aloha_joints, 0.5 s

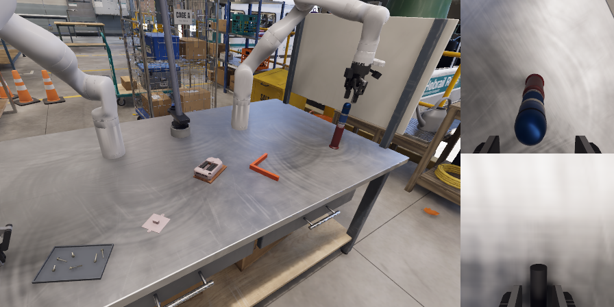R joints -35 49 5 86 -5 45 44, 486 -660 31, 0 0 -100, 3 -100 0, 26. L joints -59 36 -42 74 23 79 139, 472 634 264, 0 0 -100, 87 -50 0, 63. Camera 1053 -381 554, -71 47 -52, 52 85 6
[-1.033, 0.623, -0.731, 1.285, 0.408, 1.381, 2.418, 0.73, -0.614, 0.853, 0.083, 1.506, -0.088, 0.789, 0.761, 0.31]

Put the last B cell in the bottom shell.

[-1.033, 0.623, -0.731, 1.285, 0.408, 1.381, 2.418, 0.73, -0.614, 0.852, 0.083, 1.506, -0.088, 0.790, 0.761, 0.08]
